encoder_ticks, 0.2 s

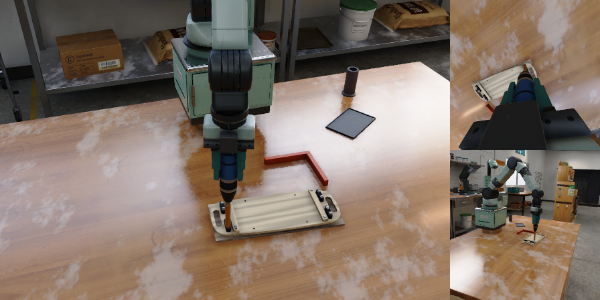R joints 9 39 -5 100 4 40 4, 494 -139 957, 2 -1 -100, -33 -94 0, 36. Camera 1178 -361 1541, -77 24 -59, 30 95 0
2149,2494,1995,3184,2095,2500,2091,36

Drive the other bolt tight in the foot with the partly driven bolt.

2149,2493,1995,3182,2095,2504,2091,27
